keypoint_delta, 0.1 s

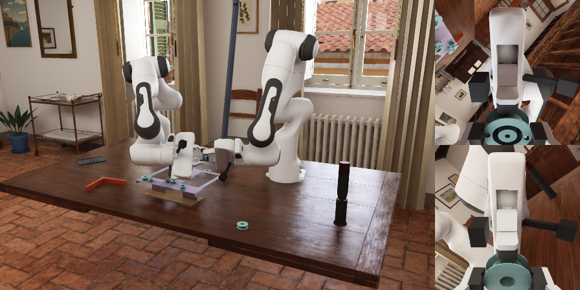R -67 457 1491, 100 1 -6, -4 71 -71, 40. L -48 457 1491, -100 0 5, -4 -71 -70, 40. Camera 669, 0 27 96, 100 1 0

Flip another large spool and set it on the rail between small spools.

R500500500501503497501497503 L500500500499489489500511510
